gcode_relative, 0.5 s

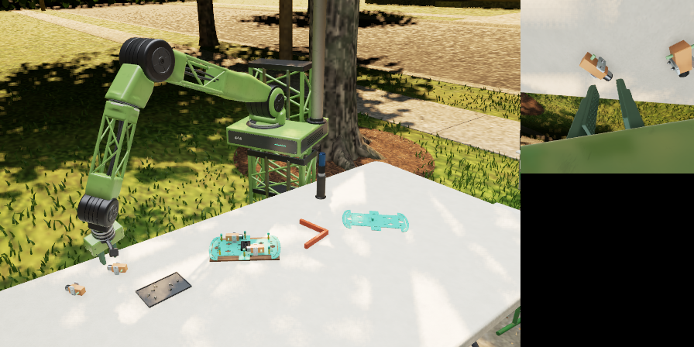R 898 -127 823, -21 -28 -94, 97 -18 -16, 30. Base. Camera 1662 894 1641, -79 -46 -41, -49 87 -2

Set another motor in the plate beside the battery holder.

G91 G1 X-4.8 Y-5.6 Z-6.6 A11.0 B-6.6 C21.5 S35.0
